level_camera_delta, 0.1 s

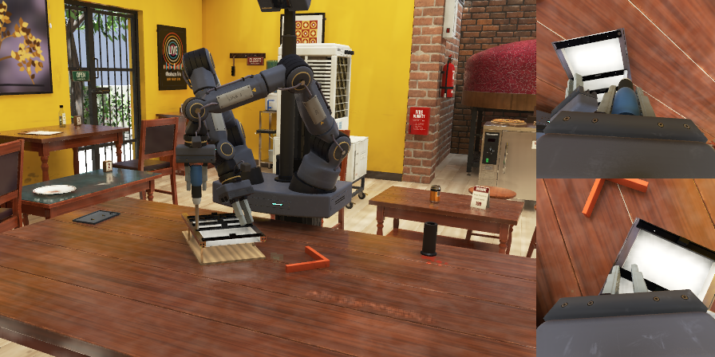R -60 447 1531, 37 87 -33, -66 0 -75, 20. L -204 332 1484, 0 100 2, -100 0 -7, 34. Base. Camera 535, 0 20 98, 100 -2 0

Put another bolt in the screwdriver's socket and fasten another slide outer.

R500501500500500500500 L500504500500500500490 B500500500
